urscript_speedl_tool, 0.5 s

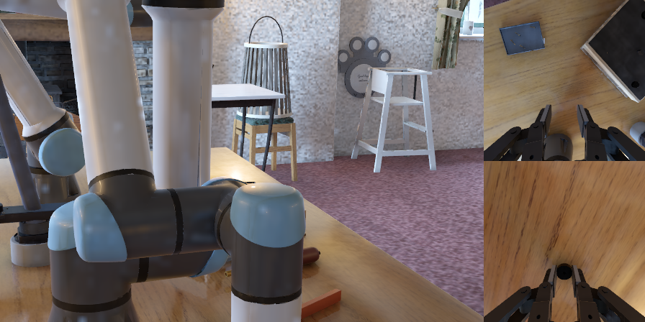R 32 491 713, 0 100 0, -76 0 -65, 22. L -155 274 1783, 7 100 -5, 1 -5 -100, 40. Camera 525, 0 22 98, 100 -2 0

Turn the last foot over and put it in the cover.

speedl(in_tool([-0.044, -0.120, -0.072, -0.12, -0.32, 0.23]), a=5) # right
rq_move(254) # right
speedl(in_tool([0.044, 0.176, 0.015, -0.29, 0.53, 0.30]), a=5) # left
rq_move(137) # left
